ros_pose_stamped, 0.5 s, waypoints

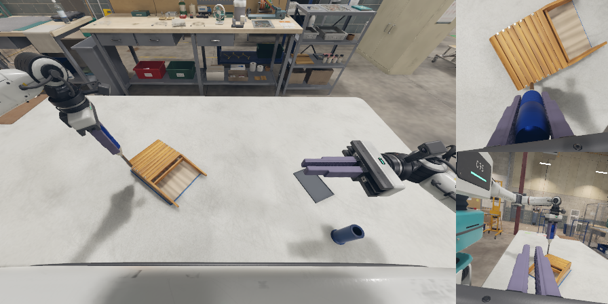R 340 -192 304, 0 100 0, 100 0 0, 10. L 490 406 199, 0 0 -100, -81 -58 0, 37. Base. Head 0 52. Camera 145 0 610, 62 0 -79, 0 -100 0
right_pose: {position: {x: 0.3397, y: -0.1922, z: 0.3040}, orientation: {x: -0.502, y: -0.499, z: -0.499, w: 0.500}}
right_gripper: {position: 0.0098}
left_pose: {position: {x: 0.4904, y: 0.4057, z: 0.1992}, orientation: {x: -0.889, y: 0.458, z: 0.000, w: 0.002}}
left_gripper: {position: 0.0367}
base: {forward: 0.0000, left: 0.0000, turn_left: 0.000}
head: {pan: 0.002, tilt: 0.907}

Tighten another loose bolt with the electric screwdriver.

right_pose: {position: {x: 0.3393, y: -0.1924, z: 0.3043}, orientation: {x: -0.503, y: -0.499, z: -0.499, w: 0.499}}
right_gripper: {position: 0.0099}
left_pose: {position: {x: 0.4904, y: 0.4060, z: 0.1990}, orientation: {x: -1.000, y: 0.027, z: -0.003, w: 0.001}}
left_gripper: {position: 0.0001}
base: {forward: -0.0001, left: 0.0000, turn_left: 0.000}
head: {pan: 0.003, tilt: 0.909}
